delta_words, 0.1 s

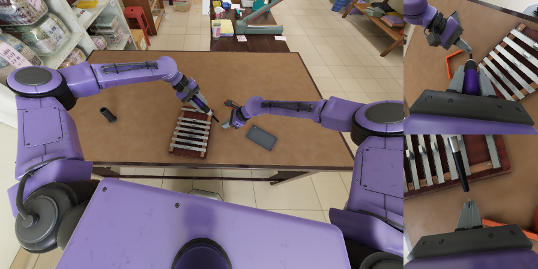R 126 626 398, -47 87 11, 24 0 97, 2. L -1 496 429, 62 78 -13, -76 54 -38, 31. Base. Camera 665, 0 88 48, 100 0 0

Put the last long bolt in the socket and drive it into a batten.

R right 0 tipaway 0 close 2 L up 1 tipaway 0 close 10 B500500500
